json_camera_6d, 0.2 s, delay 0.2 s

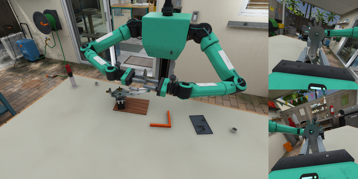R 55 -56 809, 93 20 -30, -35 66 -67, 27. L 72 -34 823, -93 -21 31, 36 -65 66, 42. Base. Camera 1510, -3 -79 -61
{"right": {"position": [0.055, -0.056, 0.809], "rotation": [-0.061, -0.727, -0.684, -0.352, 0.657, -0.667], "gripper": 0.027}, "left": {"position": [0.072, -0.034, 0.823], "rotation": [-0.063, -0.727, -0.684, 0.364, -0.655, 0.662], "gripper": 0.042}, "base": [0.000, 0.000, 0.000]}

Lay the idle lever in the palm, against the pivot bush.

{"right": {"position": [0.055, -0.057, 0.809], "rotation": [-0.061, -0.727, -0.684, -0.352, 0.657, -0.667], "gripper": 0.018}, "left": {"position": [0.071, -0.035, 0.823], "rotation": [-0.063, -0.727, -0.684, 0.364, -0.655, 0.662], "gripper": 0.018}, "base": [0.000, 0.000, 0.000]}
